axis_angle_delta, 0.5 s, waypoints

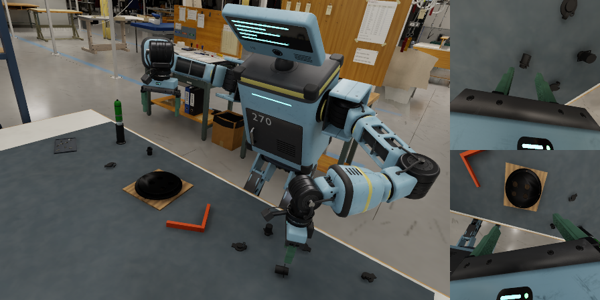R 448 -290 1087, 0 0 -100, 50 -87 0, 110. L 500 311 854, -1 0 -100, -89 -45 1, 44. Base. Camera 1098 475 1466, -72 -51 -47, -61 78 10

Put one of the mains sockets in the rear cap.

right position: 0.0 0.0 0.0
left position: -0.3 -1.0 0.1; rotation: -0.82 0.35 0.45 0.1
base: 0.0 0.0 0.0
